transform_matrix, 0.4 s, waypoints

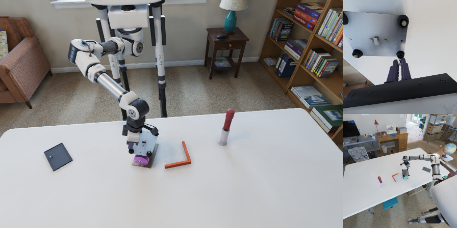R 779 -13 138, -2 -27 -96, 100 -1 -2, 8. Base. Camera 1349 125 851, -72 6 -69, 9 100 -1
matrix: 0.001 1.000 -0.022 0.779 0.962 -0.007 -0.274 -0.013 -0.274 -0.021 -0.961 0.138; gripper: 0.008
base: 0.000 0.000 0.000

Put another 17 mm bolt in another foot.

matrix: 0.005 1.000 -0.023 0.781 0.949 -0.012 -0.314 -0.008 -0.315 -0.020 -0.949 0.135; gripper: 0.000
